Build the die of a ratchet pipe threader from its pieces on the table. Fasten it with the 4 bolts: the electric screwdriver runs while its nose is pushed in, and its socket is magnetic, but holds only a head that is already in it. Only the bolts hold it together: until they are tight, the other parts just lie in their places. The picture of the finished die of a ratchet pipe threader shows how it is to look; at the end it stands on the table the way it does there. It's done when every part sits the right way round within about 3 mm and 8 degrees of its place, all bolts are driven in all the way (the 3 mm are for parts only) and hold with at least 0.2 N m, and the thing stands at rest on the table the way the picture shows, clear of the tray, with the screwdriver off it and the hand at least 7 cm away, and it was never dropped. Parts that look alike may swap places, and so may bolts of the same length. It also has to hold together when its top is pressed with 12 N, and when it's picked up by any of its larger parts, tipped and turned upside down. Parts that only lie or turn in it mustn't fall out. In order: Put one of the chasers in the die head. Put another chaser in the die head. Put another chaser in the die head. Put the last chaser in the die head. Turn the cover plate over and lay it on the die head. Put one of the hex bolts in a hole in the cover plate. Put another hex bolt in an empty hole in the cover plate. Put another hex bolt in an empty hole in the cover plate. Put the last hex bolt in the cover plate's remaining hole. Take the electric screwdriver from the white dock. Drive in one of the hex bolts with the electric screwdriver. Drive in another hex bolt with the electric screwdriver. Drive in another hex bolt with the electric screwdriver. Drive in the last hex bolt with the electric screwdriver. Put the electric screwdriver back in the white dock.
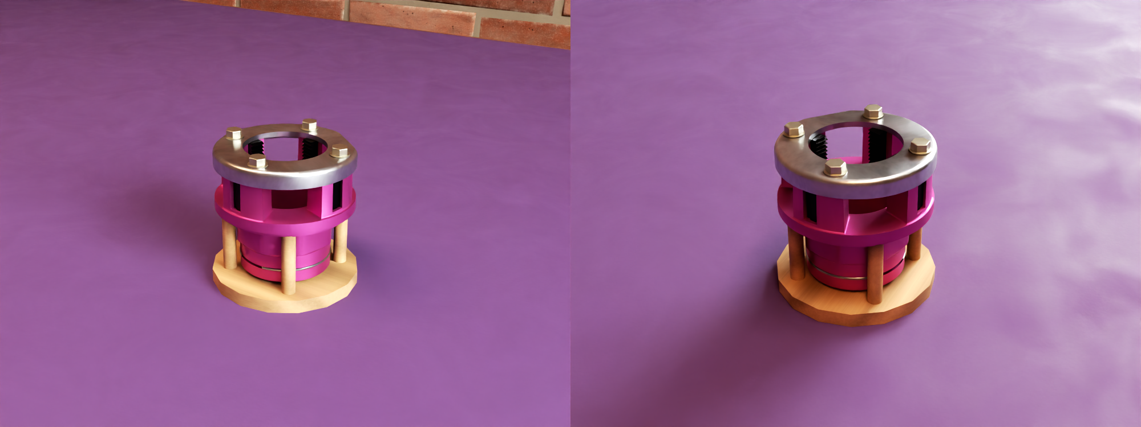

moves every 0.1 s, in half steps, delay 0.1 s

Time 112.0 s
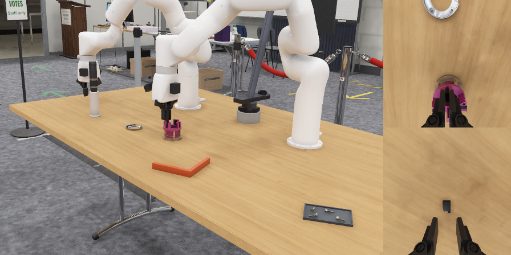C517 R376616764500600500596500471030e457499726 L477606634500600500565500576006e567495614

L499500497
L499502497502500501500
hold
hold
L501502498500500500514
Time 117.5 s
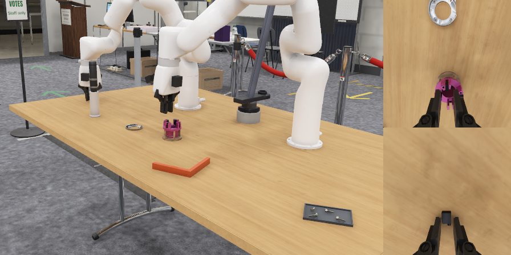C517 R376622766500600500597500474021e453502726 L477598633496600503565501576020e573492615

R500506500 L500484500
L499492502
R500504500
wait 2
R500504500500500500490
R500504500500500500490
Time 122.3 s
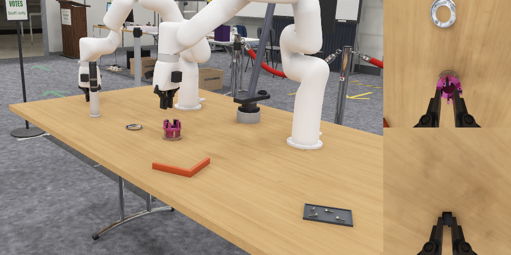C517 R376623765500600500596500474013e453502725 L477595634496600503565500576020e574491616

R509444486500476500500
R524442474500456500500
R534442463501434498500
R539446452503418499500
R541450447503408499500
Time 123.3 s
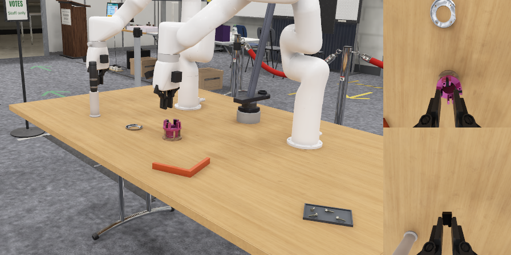C517 R392597746498600501558500581013e487486755 L477595634496600503565500576020e574491616

R546448447500404500500
R549450446500404500500
R547450445500406500500e529528569
R546450442500404500500
R544454441500406500500
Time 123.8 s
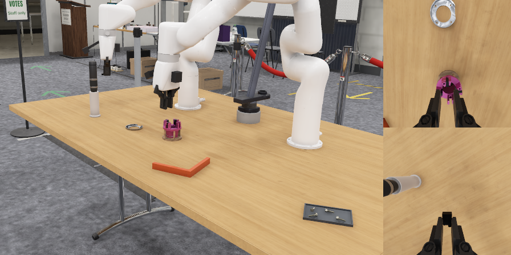C517 R405583731496600498471501596013e500491777 L477595634496600503565500576020e574491616

R548460439497408501500e496530554
R549464435494410504500
R551476431487420505500
R559484420481422506500e479542557
R564496413475426506500
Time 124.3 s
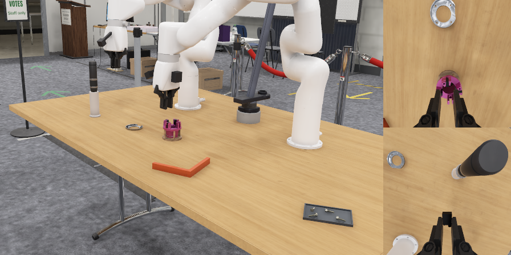C517 R418573714496599490410501543013e500500792 L477595634496600503565501576020e574491616

R565502412470432503500
R568502415468434498500
R568500420470434494500e432542531
R571502419470434492500
R575504414472432489500 L502498501
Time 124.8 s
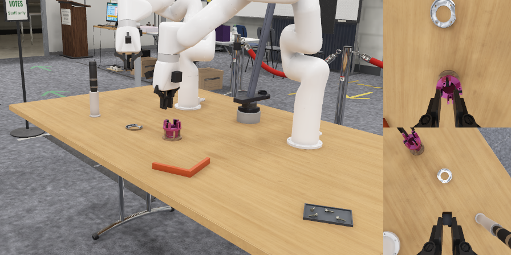C517 R438572689512592463404501471013e482513804 L477595634496600503565501576020e574491616

R575502414474432485500e386524478 L505488503494508504500
R574500416474432481500 L510474507488518507500
R570500420477436478500 L516452521480532515500
R570498420481434475500 L523432527471544524500
R569498422485434475500e375532391 L527416535466556533500
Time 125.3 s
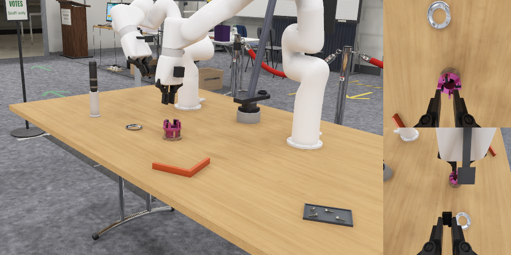C517 R457572669547579462436501423013e457517795 L479590635490599495574511566020e581488620

R569502427488434474500 L531410533466560537500
R565502429493438474500 L532414535471560537500
R556500436495446478500 L527424531479552534500
R542500454497462483500 L519446520487538527500
R530502470499476488500 L511462514493526519500
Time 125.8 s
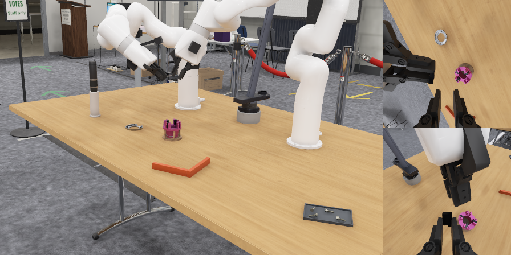C517 R474572649579561492489501401013e430527761 L487567645452586484586550513020e614487634

R512500484500488496500 L506482505497514510500
hold
R498498499
hold
R502500501
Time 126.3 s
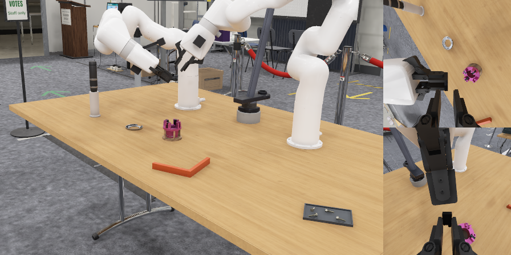C517 R478572645582557501501501400013e427529751 L488562647442581488581558501020e621488634

hold
hold
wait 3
L498502499500500500497
L495508497
L490514497501500498494
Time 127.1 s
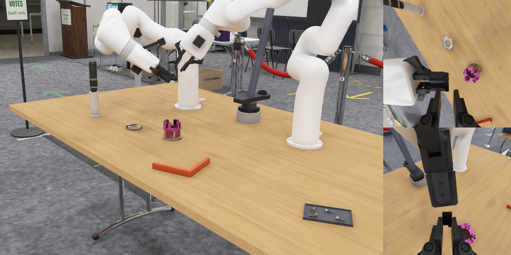C517 R478572646582557501501501400013e427529751 L488562646442581488581558501019e621488634

L487518498
L487518498
L490514497
L492508498
L497504501
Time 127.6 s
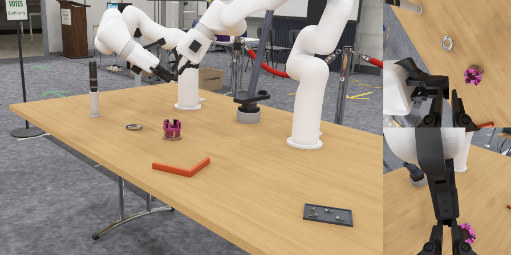C517 R478572645582557501501501400013e427529751 L485566646443581488582557502014e616487634

hold
hold
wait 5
L500500500500500500486
hold
hold
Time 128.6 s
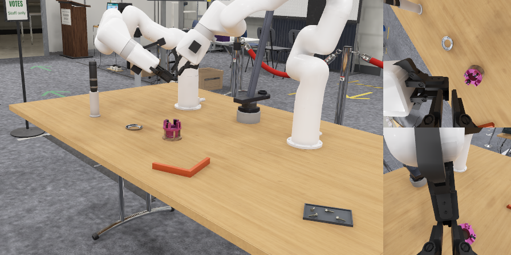C517 R478572646582557501501501400013e427529751 L485567646443581488582558501014e615487634

hold
hold
L500500500
hold
hold
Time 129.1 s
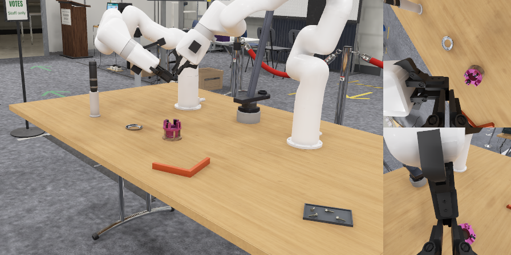C517 R478572645582557501501501400013e427529752 L485567646443581488582558502006e615487634

hold
hold
hold
hold
hold
hold
hold
hold
R500500500501498498500
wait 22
R500500500500500500514
R500500500500500500511
hold
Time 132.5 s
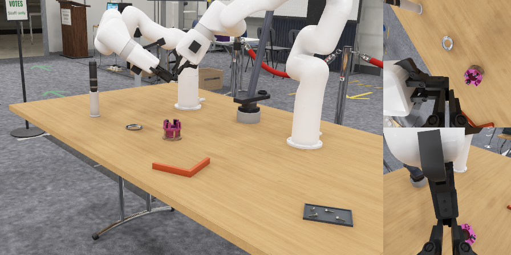C517 R478572645582557501501501400013e427530751 L485567646443581488582558502006e615487634

hold
hold
hold
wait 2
R497498501
R489494499
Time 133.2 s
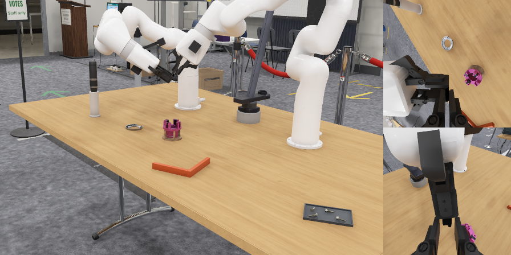C517 R478572645582557502501501400025e427530751 L485567646443581488582557501006e615487634

R479490498499502502500
R464486500498504504500
R452488503501510507540 L501502498501498498500
R445506509503524517540 L499508493501492494500
R447526512505540527540 L500518487503484488500
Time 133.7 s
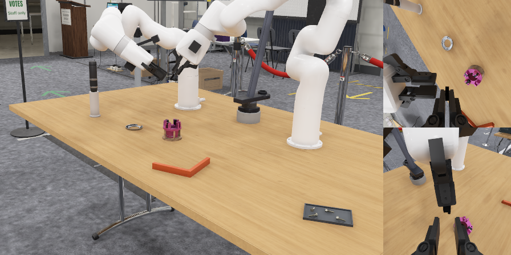C517 R470570646581559498497501400025e428528753 L485567646443582488582557502006e615487634

R449550518509556537540 L502536479507470481500
R453568524514566545540 L502552468511456472500
R454578531520572545539 L505568458517444464500
R455578534527574544500 L507572454523438462500
R456580536534576541500 L507580454529438463500
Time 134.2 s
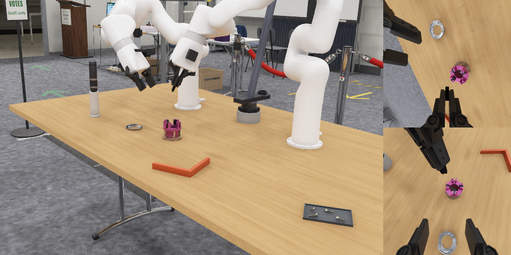C517 R456584651548584473448502415063e444511771 L485578639467593481586538534006e602486631

R458580535538576536500e604410432 L502576459530442470500
R460582536540572528500 L500568467525454476500
R466578533541564522500 L500552478519466485500
R474568525533550514500 L500536487512480493500
R478548514522536510500 L501520494506490496500
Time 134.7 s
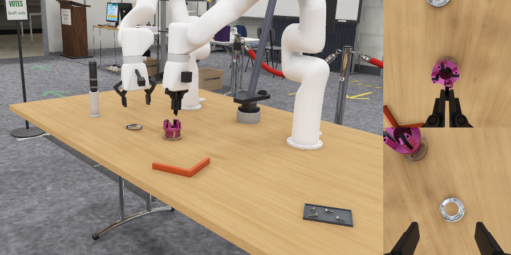C517 R445607661505600493404502471084e472489745 L486598628499600498563502577006e580489617

R484530506510520507500 L502508501
R496520500 L500502500
hold
R500504500502500501500 L500500500
hold
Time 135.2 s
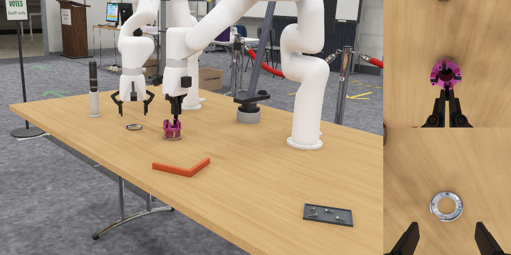C517 R442613662501600500402501483084e471489741 L486600628500600499561500579006e579489616

R500500500500500500500
R500500500
hold
hold
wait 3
L500504500499500502500
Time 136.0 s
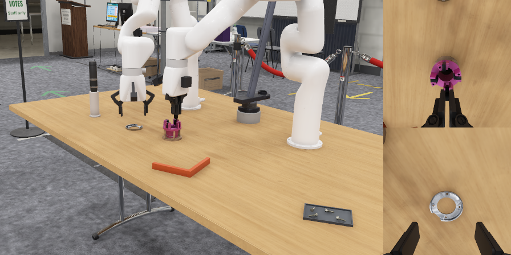C517 R442614662501600500402501483084e471490741 L486600628500600499562501579006e579489616

L499510502498502504500
L500510500
L500506500
hold
L500502500
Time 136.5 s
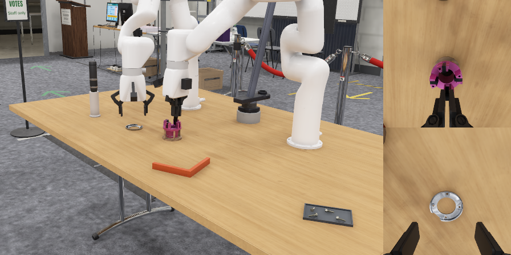C517 R442614662501600500402501483084e471490741 L486601628499600498562502578006e579489616

L501500498
L504500497
L504498495
L504500497
L504500497
L504500497
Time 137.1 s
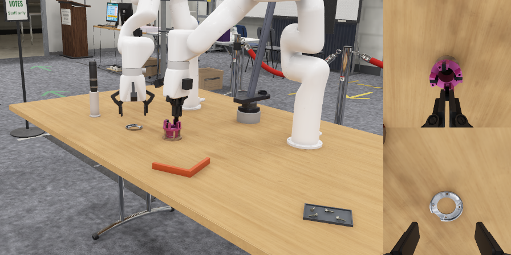C517 R442614662501600500402501483084e471490741 L486601628498600499562502578006e579489617

L504502497
L504504497
L504506497
L503506499
L501510498
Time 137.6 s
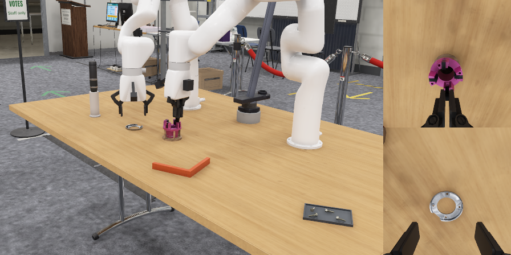C517 R442614662501600500402501483084e471490741 L487602627499600498562502578006e580489617

L500510500
L500510500
L500508500
L501508498
L500506500
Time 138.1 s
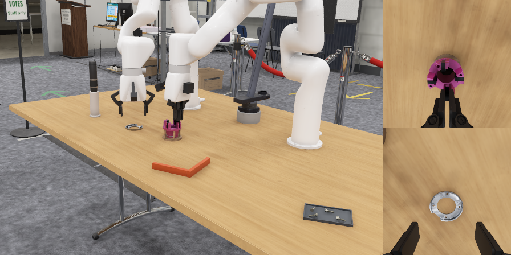C517 R442614662501600500402501483084e471490741 L488605627499600498562502578006e578489616

hold
L500502500
L500502500
hold
L500502500
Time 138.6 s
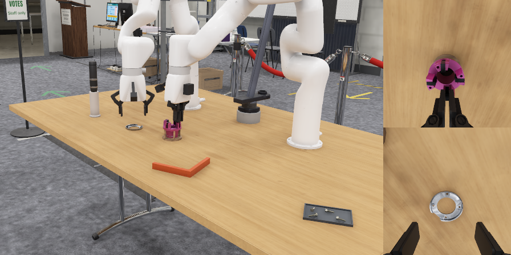C517 R442614662501600500402501483084e471490741 L488606627499600498562502578006e578490616

L500502500
L500502500
L498502499
L499502502
hold
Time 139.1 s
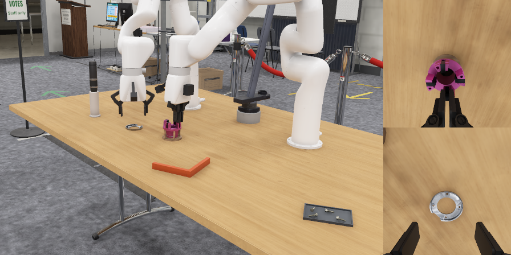C517 R442614662501600500402501483084e471490741 L488606627499600498562502578006e577490615

L500504500
hold
L500500500
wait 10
L501502498
L502502496
hold
L504502497
L504502495
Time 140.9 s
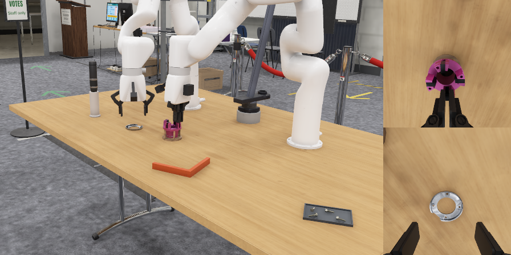C517 R442614662501600500402501483084e471490741 L488606627498600499562502578006e577490615

hold
L502500496
L504500497
L503502499
hold
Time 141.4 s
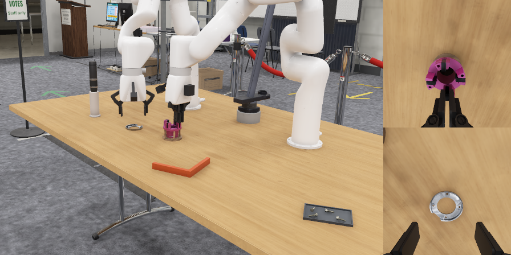C517 R442614662501600500402501483084e471490741 L488606626498600499562502578006e578489616

hold
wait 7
L499502502495500496500
L496502503492500489500
hold
hold
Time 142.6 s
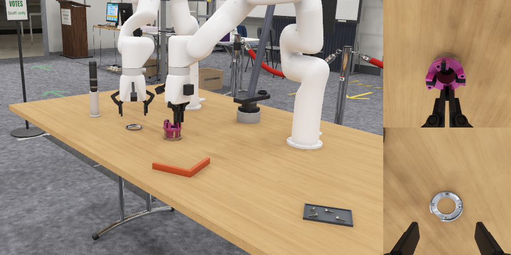C517 R442614662501600500402501483084e471490741 L488606627502600496562502578006e576490615

hold
hold
L500504500498500499514
L500504500498500499510
hold
L503504504500500500500
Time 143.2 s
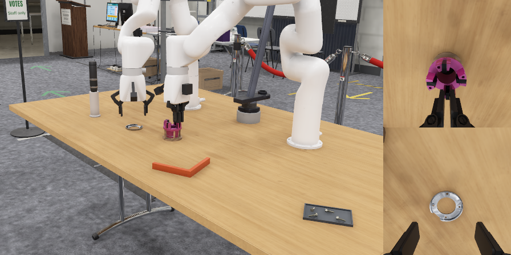C517 R442614662501600500402501483084e471490741 L488606626503600494562503578012e575491615

hold
hold
hold
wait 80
R500500500500500500503 L500502500500500500504
R500508496500500500503 L500498500
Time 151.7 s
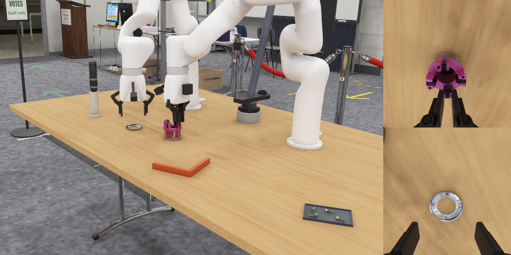C517 R442614662501600500402501483084e471490741 L488606626503600494562503578015e575491615

R502518492500500500503 L500490500
R503528490500500500495 L497476501
R504536487500500500491 L496464500
R504536491 L498460499
R503530495 L500462500
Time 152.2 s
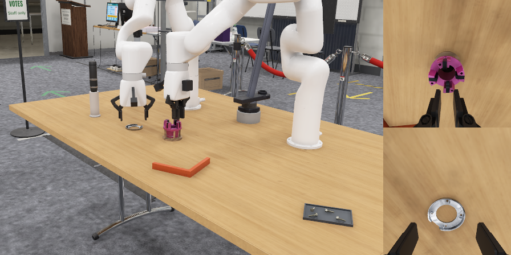C517 R443619660501600501402501483087e463493738 L488602626503600494562503578020e578490616

R501520498 L497468501
R502512501 L499482502
R503506499 L500492500
hold
L500500500
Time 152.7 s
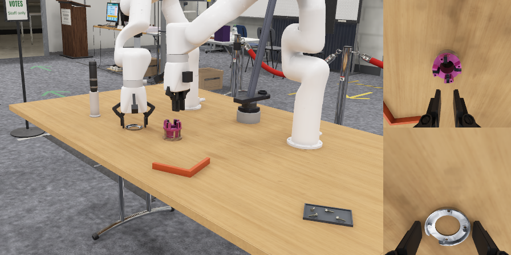C517 R444624659501600501402501483078e459495736 L488595627503600494562503578020e581488618

R498500499499500502472
R500500500
R502500501500500500500
hold
hold
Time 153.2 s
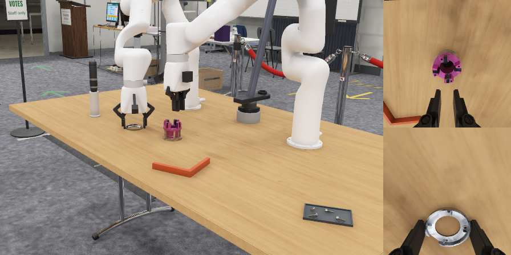C517 R444624659500600500402500483068e459495736 L488595627503600494562503578020e581488618

hold
hold
hold
hold
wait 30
L500500500502502501540
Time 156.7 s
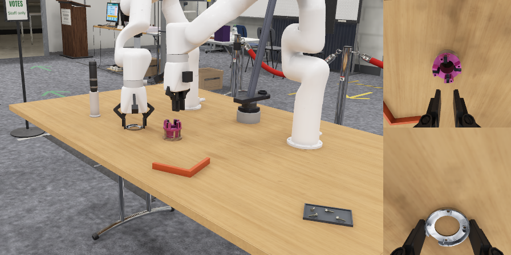C517 R444624659500600500402500483068e459495736 L488595627503600494562502578020e581488618

L500498500504510502540
L501498498508524502540
L500496500518544500540
L502494496527562500540
L503492499532578498540
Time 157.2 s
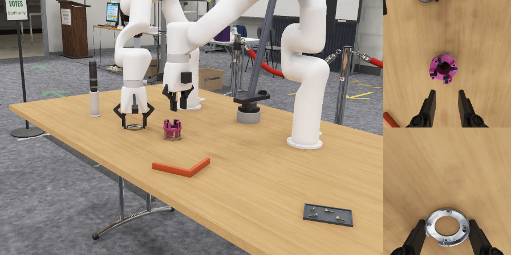C517 R444624659500600500402500483068e459495736 L488595626502600503579496561041e582488618

R498498499 L504490500536586495539
R498488499 L503488499540580499500
R498476499501502498500 L503488495545566508500
R506456496507506495500e528484507 L504486497555548520500
R512442493514512489500 L503484499564530529500
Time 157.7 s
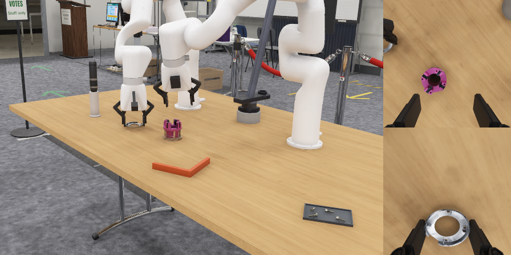C517 R444621659501600501401502484068e461494737 L489592626511593534599491492085e579490612

R531430482528524478500 L500486496560518536500
R545428480542540465500 L499488497552512539500
R561428470549552450500 L500488500540512542500
R568430466551564440500e420566446 L501492498532512544500
R572430462549572435500 L501492498533514547500e507506468
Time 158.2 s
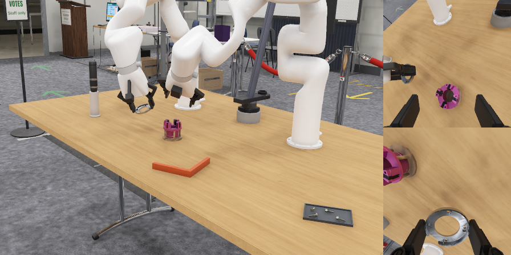C517 R455602653536590525407530523068e457497733 L489588626491569572592533480084e582490606

R571432459542576431500 L501492498535514546500
R566438456527582431500e458530522 L502490496538508545500
R561442452511590432500 L501488498539504548500
R560450449489594435500e498482586 L500488496537492556500
R551464449473598440500 L499488497537482565500
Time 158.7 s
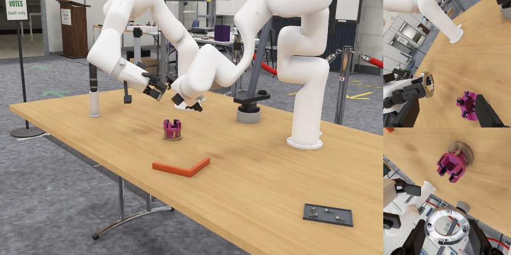C517 R475584640591539485487559579068e445506738 L489585625470529591561579495084e582495592

R541474456466594450500e498496597 L500486496535476575500
R534482466466584461500 L501484494528476580500
R525490476475562474500 L503486495510480580500
R517496488484542483500 L505488498488484579500
R508496493493520492500 L503488495462482573500e520496496
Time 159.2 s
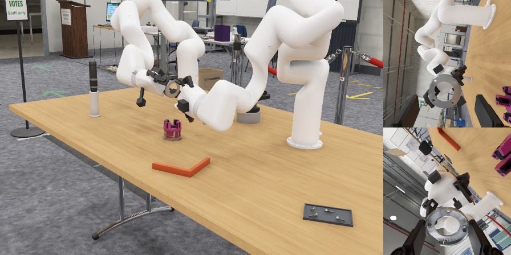C517 R482579631569502428550570550068e441509755 L489581623450487586499599514084e584503577

L503492495445478567500
L502494496439474557500
L502496496443474548500
R502500501 L502496496458480535500
L499498497473488523500
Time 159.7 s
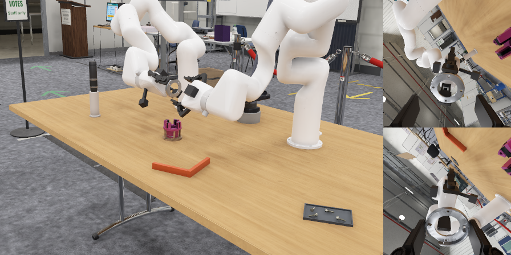C517 R483579631565500424554570547068e438513757 L489579622437499577449576460084e590494589

L500498500488494512500
hold
L500500500
hold
hold
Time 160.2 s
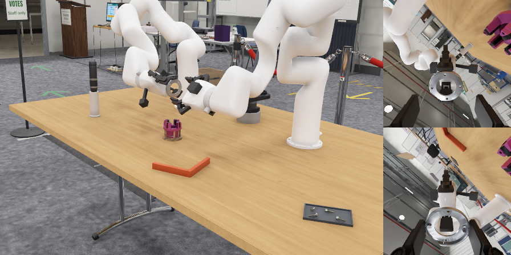C517 R483579631565500424554570547068e438512757 L489579622435499576446571454084e590493591

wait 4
L500500500500500500496
L497500505
L494500513
L488500521
L482500524501500498497
